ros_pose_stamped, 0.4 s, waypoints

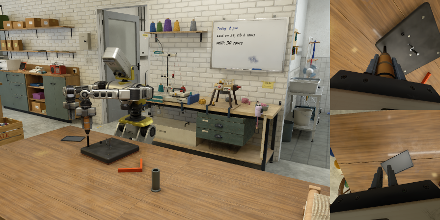R 372 -241 142, 0 0 -100, -17 98 0, 14. L 545 123 179, 0 -1 -100, -55 83 -1, 35. Base. Camera 1606 1366 666, -82 -52 -24, -54 84 0
right_pose: {position: {x: 0.3718, y: -0.2406, z: 0.1419}, orientation: {x: -0.088, y: 0.996, z: 0.000, w: 0.001}}
right_gripper: {position: 0.0138}
left_pose: {position: {x: 0.5451, y: 0.1227, z: 0.1788}, orientation: {x: 0.290, y: -0.957, z: 0.004, w: 0.000}}
left_gripper: {position: 0.0352}
base: {forward: 0.0000, left: 0.0000, turn_left: 0.000}

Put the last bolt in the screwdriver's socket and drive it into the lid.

left_pose: {position: {x: 0.5465, y: 0.1201, z: 0.1783}, orientation: {x: 0.290, y: -0.957, z: 0.003, w: -0.001}}
left_gripper: {position: 0.0253}
